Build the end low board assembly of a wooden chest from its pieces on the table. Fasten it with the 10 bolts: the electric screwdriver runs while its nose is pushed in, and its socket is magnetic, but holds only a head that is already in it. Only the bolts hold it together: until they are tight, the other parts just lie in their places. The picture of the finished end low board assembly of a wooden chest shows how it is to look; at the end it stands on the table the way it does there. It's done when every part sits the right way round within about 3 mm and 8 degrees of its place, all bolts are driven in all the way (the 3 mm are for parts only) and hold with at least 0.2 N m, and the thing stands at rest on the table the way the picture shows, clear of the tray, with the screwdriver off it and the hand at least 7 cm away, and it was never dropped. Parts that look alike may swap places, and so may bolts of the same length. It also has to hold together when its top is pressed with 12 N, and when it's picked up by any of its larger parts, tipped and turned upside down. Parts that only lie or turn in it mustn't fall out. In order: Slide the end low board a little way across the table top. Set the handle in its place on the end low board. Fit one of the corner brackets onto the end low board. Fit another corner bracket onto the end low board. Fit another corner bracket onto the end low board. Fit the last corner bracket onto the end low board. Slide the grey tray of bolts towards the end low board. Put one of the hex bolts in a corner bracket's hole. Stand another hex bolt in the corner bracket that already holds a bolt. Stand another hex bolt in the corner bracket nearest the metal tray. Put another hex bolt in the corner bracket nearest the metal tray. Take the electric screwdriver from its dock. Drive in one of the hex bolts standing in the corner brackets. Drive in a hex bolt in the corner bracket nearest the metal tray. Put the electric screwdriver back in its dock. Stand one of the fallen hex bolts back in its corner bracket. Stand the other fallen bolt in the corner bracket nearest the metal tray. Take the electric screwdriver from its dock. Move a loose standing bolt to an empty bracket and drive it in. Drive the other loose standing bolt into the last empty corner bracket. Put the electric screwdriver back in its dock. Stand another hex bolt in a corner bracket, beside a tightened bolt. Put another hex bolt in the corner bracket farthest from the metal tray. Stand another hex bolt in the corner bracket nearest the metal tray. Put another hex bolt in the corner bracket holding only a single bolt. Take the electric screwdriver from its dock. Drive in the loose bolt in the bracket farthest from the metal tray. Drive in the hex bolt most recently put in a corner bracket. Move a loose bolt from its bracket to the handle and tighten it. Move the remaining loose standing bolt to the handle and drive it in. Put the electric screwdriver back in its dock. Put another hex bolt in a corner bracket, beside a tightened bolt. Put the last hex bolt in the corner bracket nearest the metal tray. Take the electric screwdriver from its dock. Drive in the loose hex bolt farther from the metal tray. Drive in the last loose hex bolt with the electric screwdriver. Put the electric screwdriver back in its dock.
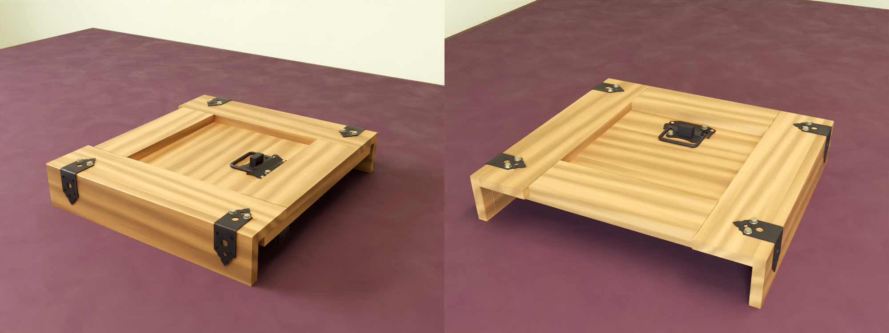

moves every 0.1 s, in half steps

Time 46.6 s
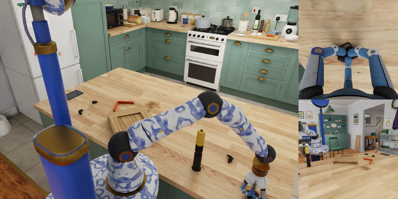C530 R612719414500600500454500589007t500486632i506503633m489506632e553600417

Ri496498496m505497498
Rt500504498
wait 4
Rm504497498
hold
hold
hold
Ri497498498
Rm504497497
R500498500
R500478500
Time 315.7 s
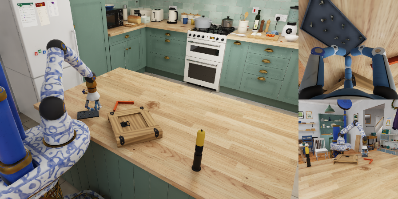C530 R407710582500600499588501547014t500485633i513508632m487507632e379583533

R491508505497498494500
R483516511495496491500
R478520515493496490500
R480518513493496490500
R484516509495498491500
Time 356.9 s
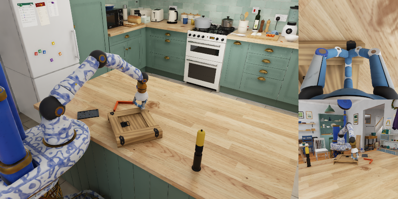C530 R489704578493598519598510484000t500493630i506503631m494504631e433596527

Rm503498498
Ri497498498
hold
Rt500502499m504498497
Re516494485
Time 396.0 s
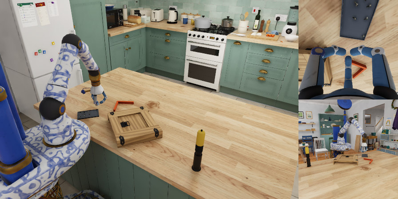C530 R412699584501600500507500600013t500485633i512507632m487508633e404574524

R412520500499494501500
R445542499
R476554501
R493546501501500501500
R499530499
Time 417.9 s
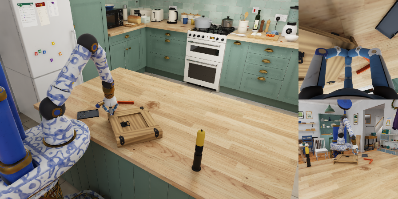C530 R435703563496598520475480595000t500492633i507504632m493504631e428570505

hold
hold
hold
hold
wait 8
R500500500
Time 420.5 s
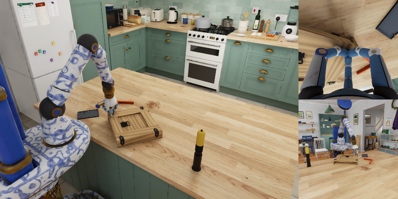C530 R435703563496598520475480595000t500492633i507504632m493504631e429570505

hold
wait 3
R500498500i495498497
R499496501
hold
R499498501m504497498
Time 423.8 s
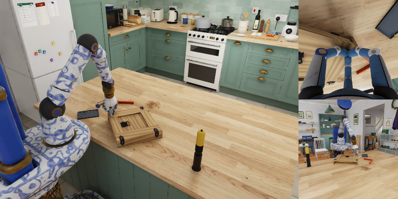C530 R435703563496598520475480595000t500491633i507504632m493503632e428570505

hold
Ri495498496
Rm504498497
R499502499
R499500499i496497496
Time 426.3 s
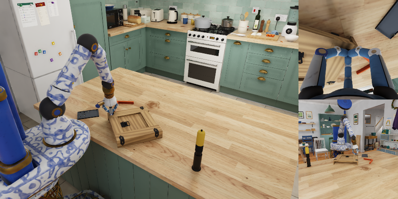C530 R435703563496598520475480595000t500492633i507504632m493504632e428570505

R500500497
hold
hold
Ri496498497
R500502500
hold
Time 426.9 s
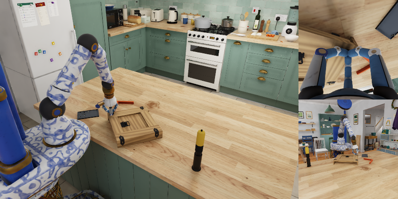C530 R435703563496598520475480595000t500492633i507504632m493504632e428570505

R500500500
hold
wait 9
R501500501
hold
R500500500
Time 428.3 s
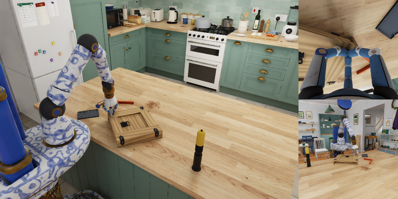C530 R435703563496598520475480595000t500492633i507504632m493504632e429570505

R499502499
hold
R499500499
R501500499
hold
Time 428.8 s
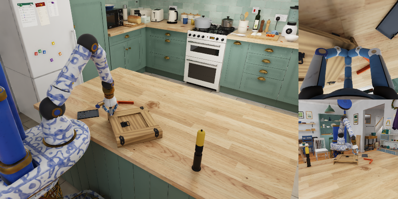C530 R435703563496598520475480595000t500492633i507504632m493504632e429570505

hold
hold
hold
hold
hold
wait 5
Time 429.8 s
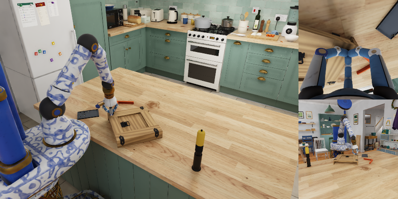C530 R435703563496598520475480595000t500492633i507504632m493504632e429570505

R500498500
R499498501
R497498506
hold
hold
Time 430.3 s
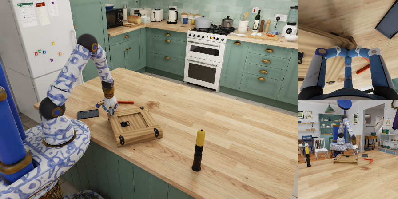C530 R434703564496598520475480595000t500492633i507504632m493504632e428570505

hold
hold
hold
Rm506497495
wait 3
R500502500
hold
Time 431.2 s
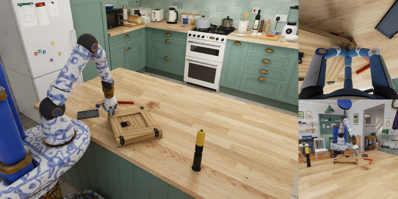C530 R434703564496598520475480595000t500491633i507504632m493504632e428570506

hold
Ri495498497
hold
hold
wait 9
R499502501
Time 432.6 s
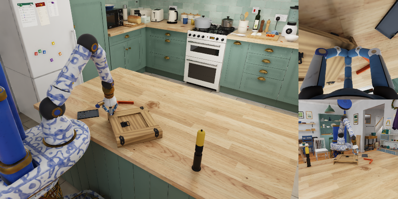C530 R434703564496598520475480595000t500492633i506504631m493504631e428570506

hold
hold
R500500497
hold
hold
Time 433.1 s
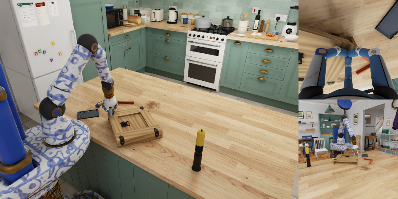C530 R434703563496598520475480595000t500492633i506504631m493504631e428570506

R501502501
hold
R500500500
hold
hold
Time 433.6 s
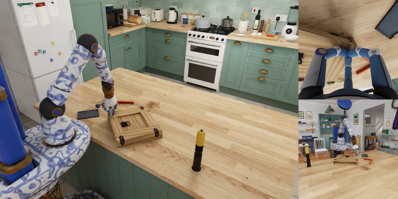C530 R434703564496598520475480595000t500492633i506504632m493504631e428570506

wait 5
R500498500
R500496500
R501498499
R503498497i496497497
hold
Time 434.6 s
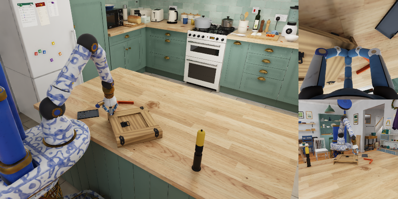C530 R435703563496598520475480595000t500492633i506504632m493504631e428570505

hold
hold
Rt500503499
hold
hold
R500502500i495497496
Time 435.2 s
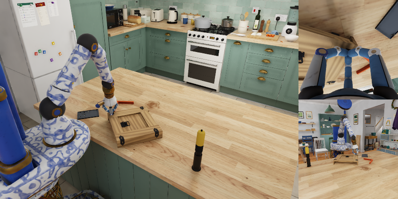C530 R435703563496598520475480595000t500492633i507504632m494504631e428570505

hold
hold
Rm504497496
Rt500503498
R500502500m504497497
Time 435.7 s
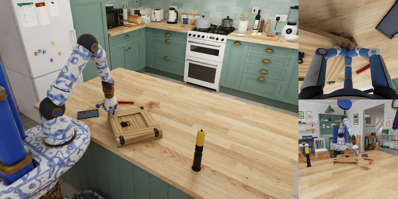C530 R435703563496598520475480595000t500492633i506504632m494504631e428570505

R499502499
R500500500
hold
hold
hold
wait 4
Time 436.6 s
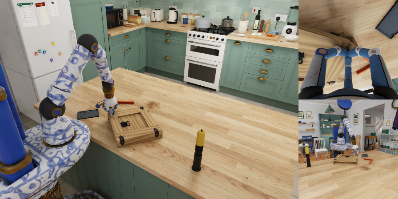C530 R435703563496598520475480595000t500492633i506504632m493503631e428570505

R499500499
hold
hold
hold
R501502499
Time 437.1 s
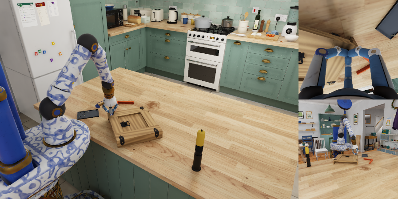C530 R435703563496598520475480595000t500492633i506504632m493503631e428570505

hold
hold
hold
R500500503
R499502501
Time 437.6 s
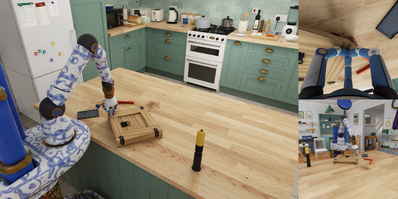C530 R435703563496598520475480595000t500492633i506504632m493503631e429570505

hold
R499500499
R500500500
Rm504497497
hold
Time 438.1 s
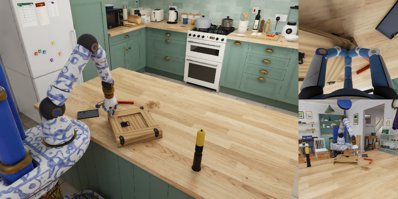C530 R435703563496598520475480595000t500492633i506504632m493503631e428570505

hold
Rt500503498
hold
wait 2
R500498500
hold
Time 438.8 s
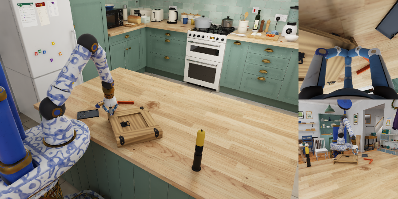C530 R435703563496598520475480595000t500492633i506504632m493503631e428570505

R499498501
R499498501
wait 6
R500500500
R500502500
hold
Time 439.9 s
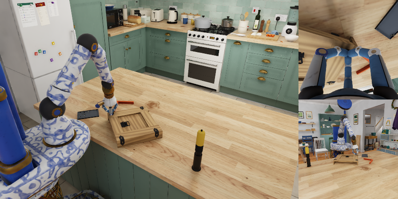C530 R434703563496598520475480595000t500492633i506504632m493503631e428570505

hold
hold
hold
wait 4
Rm504498498
hold
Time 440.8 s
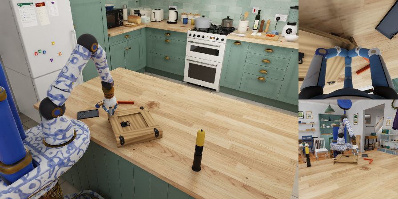C530 R434703563496598520475480595000t500492633i506504632m493503631e428570505

R499500499
hold
R500500500
hold
hold
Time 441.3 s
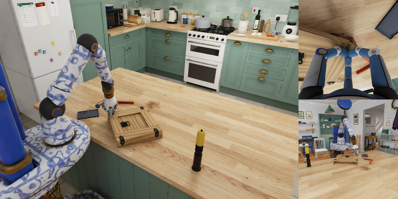C530 R434703563496598520475480595000t500492633i506504632m493503631e428570505

R499500501
hold
R499500499
hold
R501500499
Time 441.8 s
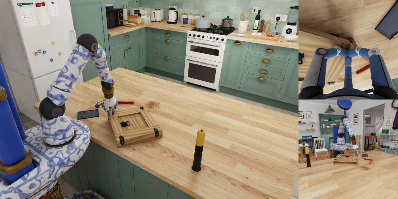C530 R434703563496598520475480595000t500492633i506504632m493504631e428570505

hold
hold
hold
Ri495497495
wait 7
R499498501
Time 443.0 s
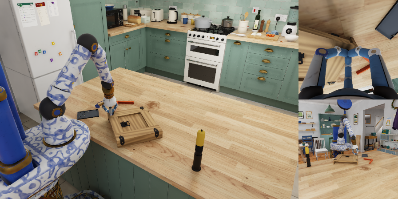C530 R434703563496598520475480595000t500492633i507504632m493504631e428570505

R501496501
R504498499
R504500499
hold
hold
hold
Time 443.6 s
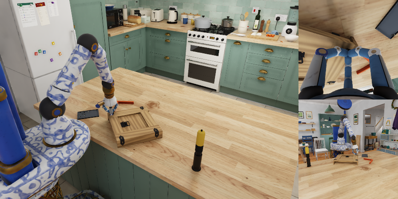C530 R435703563496598520475480595000t500492633i507504632m493504631e429570505

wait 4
R499500499
hold
hold
R500502500
hold
R501502501
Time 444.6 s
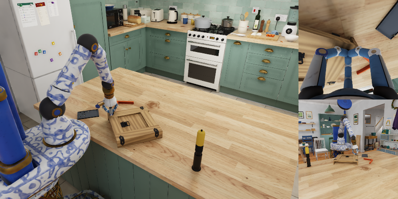C530 R435703563496598520475480595000t500492633i507504632m493504631e429570505

hold
R501502499
hold
R501502499
R500502500
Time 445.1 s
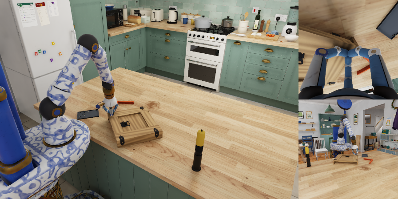C530 R435704563496598520475480595000t500492633i507504632m493504631e429570505

R500502500
R500502500
hold
hold
hold
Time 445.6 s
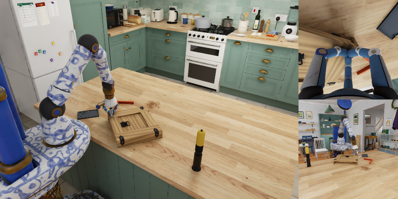C530 R435704563496598520475480595000t500492633i507504632m493504631e429571506

hold
hold
hold
hold
hold
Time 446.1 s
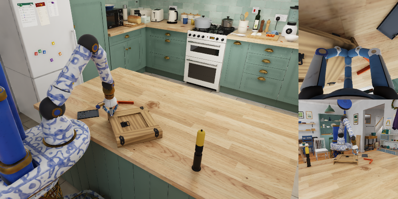C530 R435704563496598520475480595000t500492633i507504632m493504631e429571506

hold
hold
R499500499
hold
R503500500
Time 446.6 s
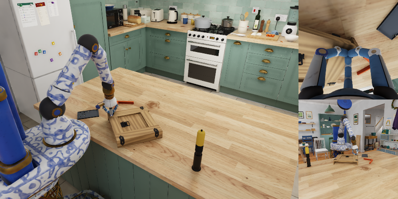C530 R435704563496598520475480595000t500492633i507504632m493504631e429571506

hold
R503500503
R500500503m503497498
R497500503
R496502501
